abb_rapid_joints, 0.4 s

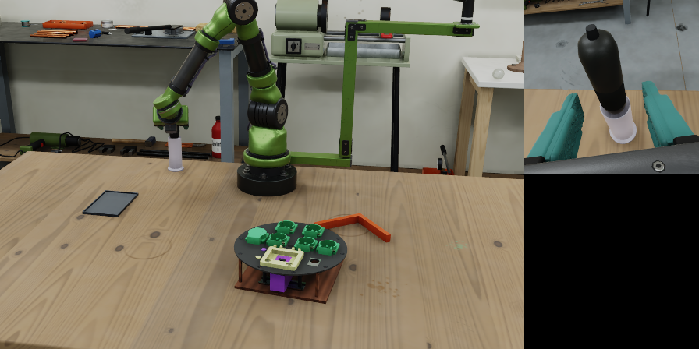R joints 21 17 -45 137 -74 72 -58, -57 -283 910, -84 -18 -51, -21 98 0, 60. Camera 1726 242 1466, -92 -14 -36, -15 99 1
MoveAbsJ [20.8,17.0,-45.0,137.2,-74.0,72.4,-57.6], vmax, fine, tool0;
g_MoveTo 60.0;

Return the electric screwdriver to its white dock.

MoveAbsJ [17.7,12.4,-46.0,135.5,-75.8,79.9,-63.1], vmax, fine, tool0;
